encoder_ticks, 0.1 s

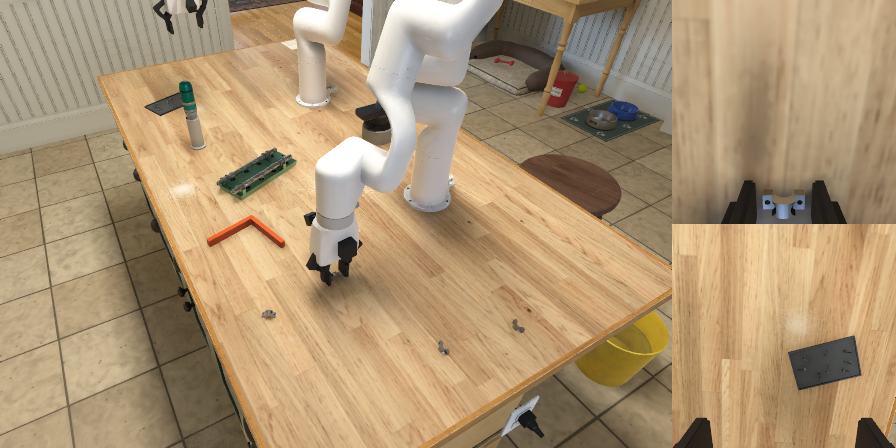R joints 23 -21 -43 125 -15 71 -107, 422 -499 270, -1 0 -100, 100 9 -1, 89. L joints -39 8 18 148 -6 25 -101, 419 460 25, 0 0 -100, -100 -7 0, 38. Camera 769 1074 771, -38 -65 -66, -87 50 0
2315,1813,1563,3467,1883,2861,825,89,1603,2143,2256,3726,1976,2328,896,38

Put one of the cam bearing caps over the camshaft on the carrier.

2315,1813,1563,3467,1883,2861,825,89,1607,2144,2254,3723,1968,2332,905,0
